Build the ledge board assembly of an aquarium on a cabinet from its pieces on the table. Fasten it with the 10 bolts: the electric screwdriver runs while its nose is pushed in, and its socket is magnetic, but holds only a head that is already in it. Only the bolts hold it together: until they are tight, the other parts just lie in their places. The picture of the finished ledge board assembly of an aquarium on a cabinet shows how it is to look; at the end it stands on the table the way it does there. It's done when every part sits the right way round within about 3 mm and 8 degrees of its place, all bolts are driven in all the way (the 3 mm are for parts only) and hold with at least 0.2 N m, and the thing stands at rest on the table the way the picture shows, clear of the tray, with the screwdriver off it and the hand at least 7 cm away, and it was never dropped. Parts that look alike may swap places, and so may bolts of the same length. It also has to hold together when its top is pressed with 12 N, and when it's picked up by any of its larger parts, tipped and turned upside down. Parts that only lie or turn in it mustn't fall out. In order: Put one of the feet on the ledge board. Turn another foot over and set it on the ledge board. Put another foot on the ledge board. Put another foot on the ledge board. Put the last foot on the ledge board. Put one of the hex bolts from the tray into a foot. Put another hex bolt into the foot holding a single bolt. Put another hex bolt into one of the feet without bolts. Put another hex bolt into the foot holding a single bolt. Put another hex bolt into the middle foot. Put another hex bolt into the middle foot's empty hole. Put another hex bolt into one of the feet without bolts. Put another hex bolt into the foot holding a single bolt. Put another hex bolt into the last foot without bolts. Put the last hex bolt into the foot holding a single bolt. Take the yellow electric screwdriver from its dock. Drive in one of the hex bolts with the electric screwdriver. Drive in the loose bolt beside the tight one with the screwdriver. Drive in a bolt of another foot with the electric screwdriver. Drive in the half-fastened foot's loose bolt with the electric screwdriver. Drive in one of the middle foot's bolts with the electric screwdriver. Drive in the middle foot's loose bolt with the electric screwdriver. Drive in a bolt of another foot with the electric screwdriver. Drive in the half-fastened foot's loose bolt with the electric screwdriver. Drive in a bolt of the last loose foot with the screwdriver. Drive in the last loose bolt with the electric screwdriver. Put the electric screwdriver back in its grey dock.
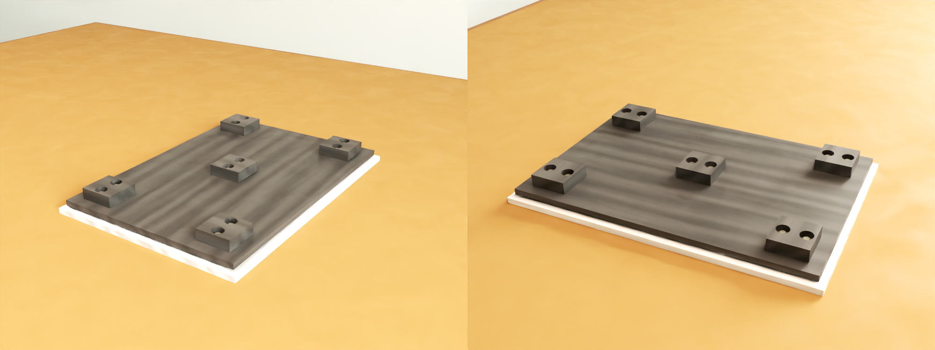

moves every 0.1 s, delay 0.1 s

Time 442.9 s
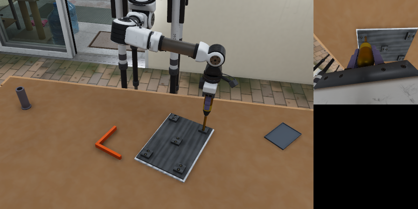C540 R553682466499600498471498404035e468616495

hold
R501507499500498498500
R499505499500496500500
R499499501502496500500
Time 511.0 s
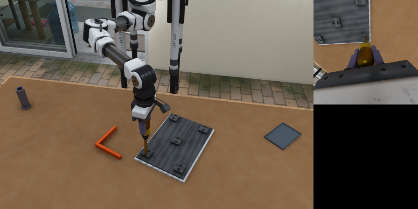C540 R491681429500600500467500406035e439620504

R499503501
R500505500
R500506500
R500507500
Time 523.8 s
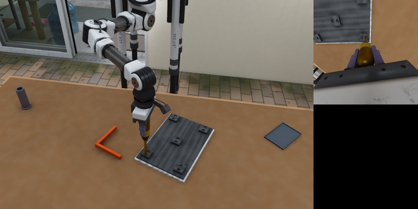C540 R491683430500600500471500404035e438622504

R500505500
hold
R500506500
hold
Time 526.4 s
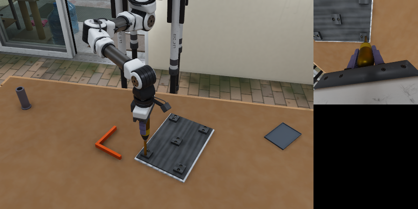C540 R491682430500600500475500403035e438621504

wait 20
R500497500
R500495500
R501493501
R502493503
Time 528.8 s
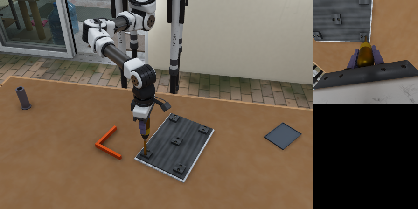C540 R491681430500600500475500403035e438621504

R504495508
R507497512
R506499511
R503501506
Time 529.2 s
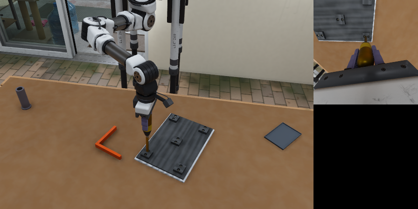C540 R493679434500600500475500403035e437619505

R501502502
hold
R500500501
R500500501
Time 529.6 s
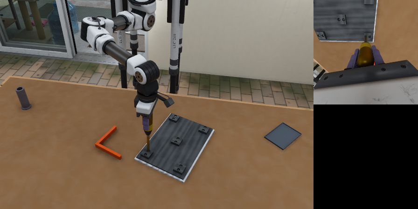C540 R493680435500600500475500403035e437619506

R500501500
R500501500
R500501500
R500502500
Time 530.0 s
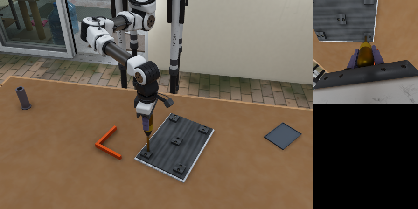C540 R493681435500600500475500403035e437620506

R500503500
R500505500
R500507500
R500507500
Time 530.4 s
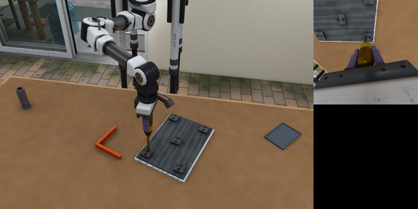C540 R493682435500600500475500403035e437620506

R500507500
R500507500
R500507500
hold
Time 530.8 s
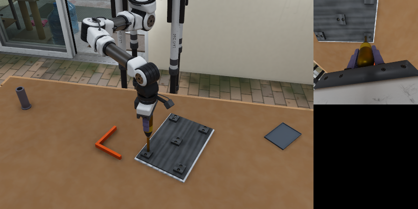C540 R493683435500600500475500403035e437620505

hold
hold
hold
hold
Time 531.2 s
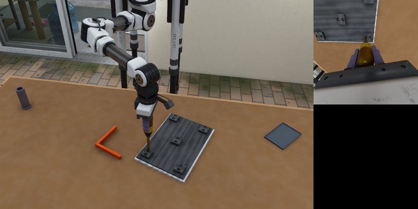C540 R493683435500600500475500403035e437621505

hold
hold
hold
hold
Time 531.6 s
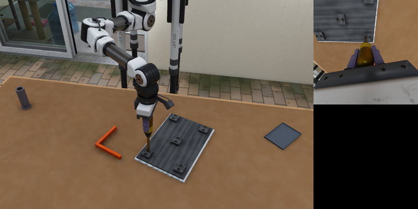C540 R493683435500600500475500403035e437621505

R500506500
hold
hold
hold
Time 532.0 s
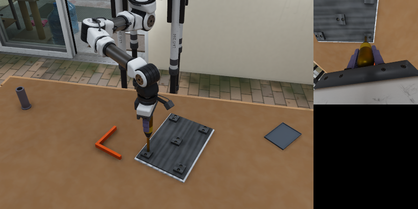C540 R493683435500600500475500403035e437621505

hold
R500506500
hold
hold
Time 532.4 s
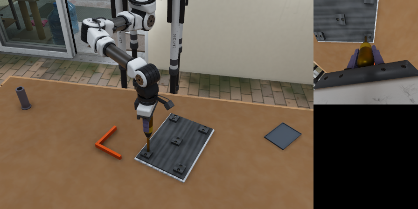C540 R493683435500600500475500403035e437621505

hold
hold
hold
hold
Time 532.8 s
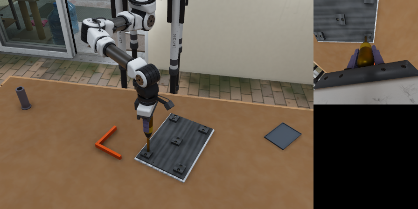C540 R493684435500600500475500403035e437621505

hold
R500506500
hold
hold
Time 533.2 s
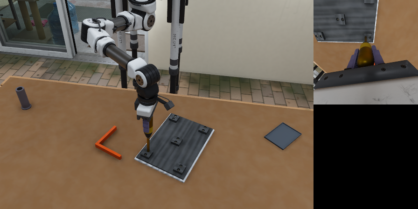C540 R493684435500600500475500403035e437621505

hold
hold
hold
hold
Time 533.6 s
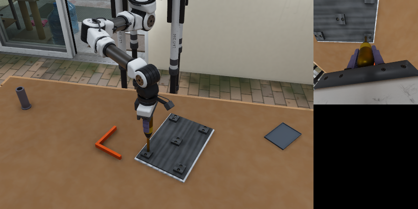C540 R493684435500600500476500403035e437621505

hold
hold
hold
R500504500500498500500
R500501500500496500500
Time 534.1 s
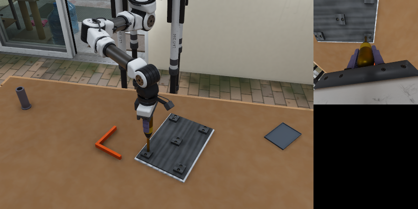C540 R493684435500600500475500403035e437621505

R500498500500496500500
R500495500
R500495500
hold
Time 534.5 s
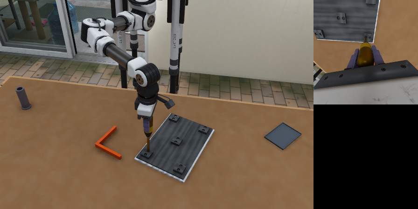C540 R494683435500600500479500402035e437621505

hold
hold
hold
hold
hold
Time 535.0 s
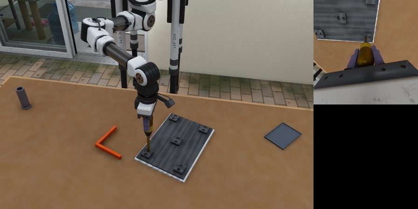C540 R494682435500600500479500402035e437620505

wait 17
R500497500
R500495500
R500490500
R499486501
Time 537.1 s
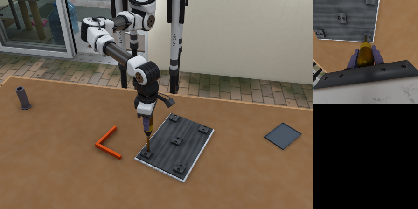C540 R494681435500600500479500402035e437620505

R495477502
R490470505
R478468511
R465472518
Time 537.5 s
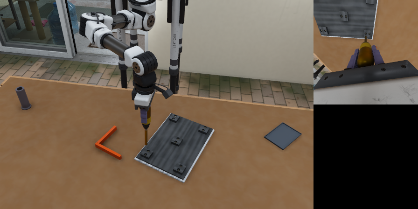C540 R491671436500600500479500402035e436616507

R456478522
R454483523
R453487524
R451489524
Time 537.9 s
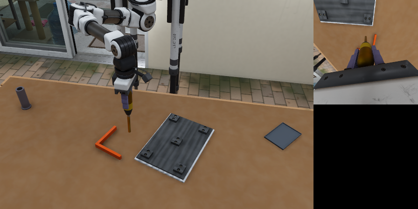C540 R472662445500600499479499402035e423610519

R450490524
R450490524
R451491525
R451492525501500500500
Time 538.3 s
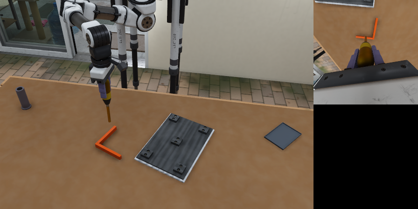C540 R451658455500600499479499402035e411609534

R451494524
R451495524
R451495525
R451495525
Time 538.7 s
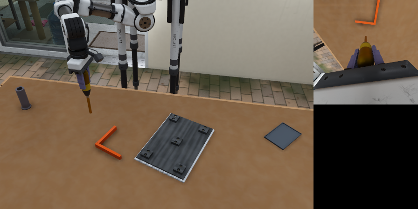C540 R430656465500600500479500402035e403609549

R451495524
R452496524
R452496525
R451497525500500500500
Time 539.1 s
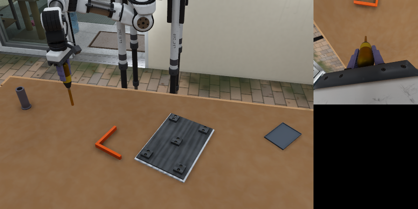C540 R409655475500600500479500402035e398611562

R451497524
R451498524
R451498524
R451499524
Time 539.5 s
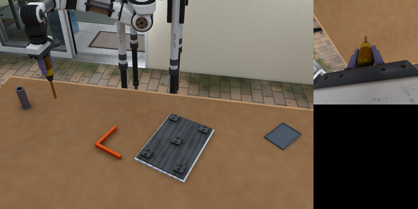C540 R388654486501600500479500402035e395612573

R451499524500500500500
R450499525
R451499525
R451500525
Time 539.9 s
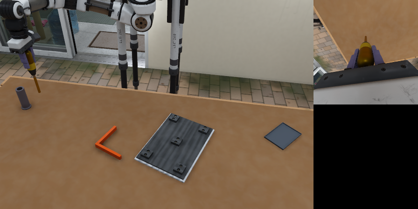C540 R366654496501600500479500402035e394614579

R453501523
R456502522
R463503518
R471503514
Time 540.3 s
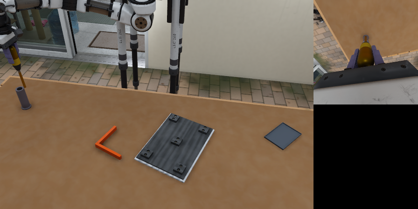C540 R347655505501600500479500402035e394616580

R481504509
R489505505
hold
hold
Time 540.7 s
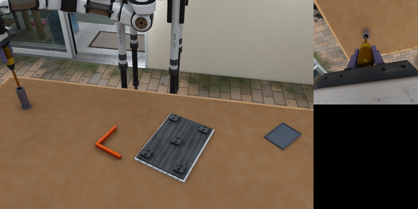C540 R339657509501600500479500402035e394617578

hold
R500499500
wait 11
R500502500
R500506500
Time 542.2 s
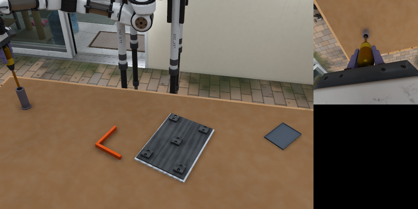C540 R339657509501600500479500402035e394618578

R500513500
R500520500
R500529500
R500534500
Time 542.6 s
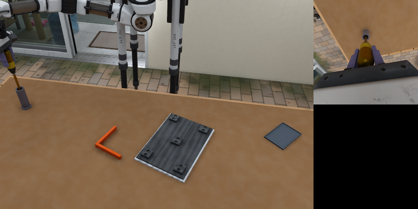C540 R339663508501600500479500402035e393620579

R500535500
R500533500
R500527500
R501521500
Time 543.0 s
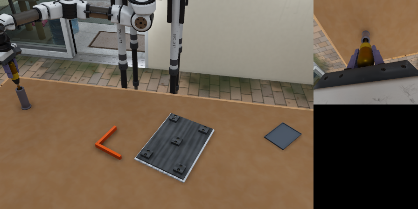C540 R339678508501600500479500402035e392628581

R500515500
R500511501
R500506500
R500503500
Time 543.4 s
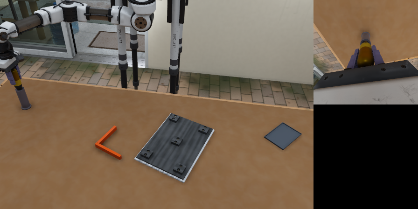C540 R339686508501600500479500402035e391631582

hold
R500500500
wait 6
R500500500500500500529
hold
hold
hold
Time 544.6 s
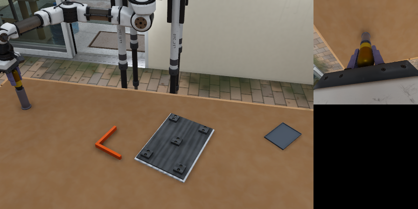C540 R339687509501600500479500402035e391632582

hold
hold
hold
hold
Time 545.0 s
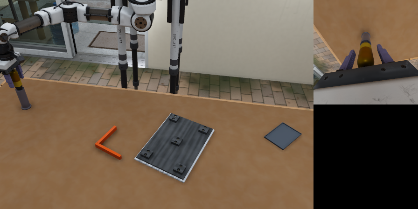C540 R339687509501600500479500402064e391632582

R500499500
R500494500
R499486500
R499475500
R500467500
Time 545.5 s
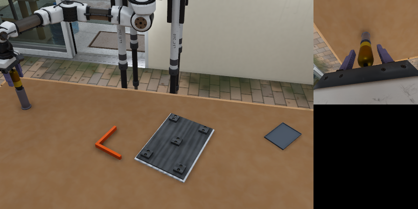C540 R339684508501600500479500402064e391631582

R501462500
R501462501
R500467501
R500475500
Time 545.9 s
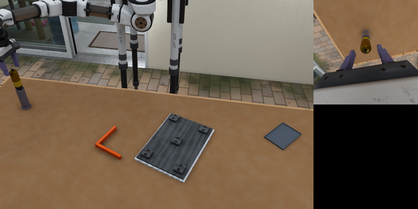C540 R339669509501600500479500402064e393623580

R500483499
R500491499
R500496500
hold
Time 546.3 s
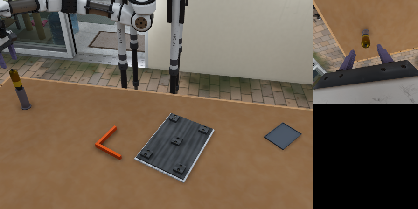C540 R339661508501600500479500402064e393619578

hold
hold
hold
hold
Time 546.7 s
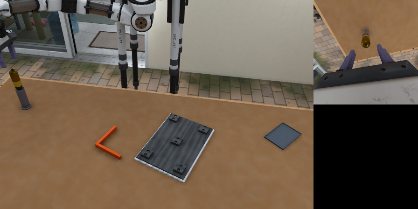C540 R339660509501600500479500402064e393619578

hold
hold
hold
hold
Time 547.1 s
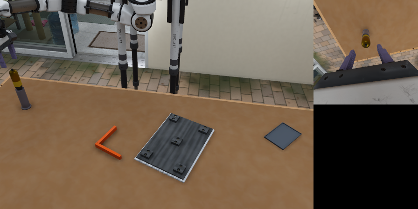C540 R339661509501600500479500402064e393619578

done
